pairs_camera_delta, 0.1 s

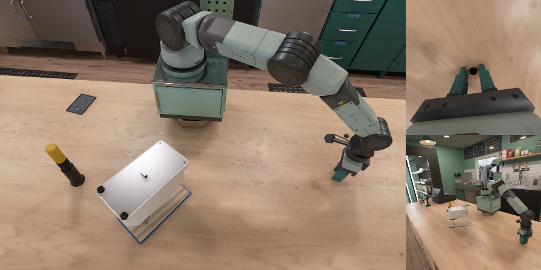R 475 136 848, -1 63 78, 48 -68 55, 29. Camera 756, 1 -63 -78

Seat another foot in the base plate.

position x=+0 y=+0 z=+1
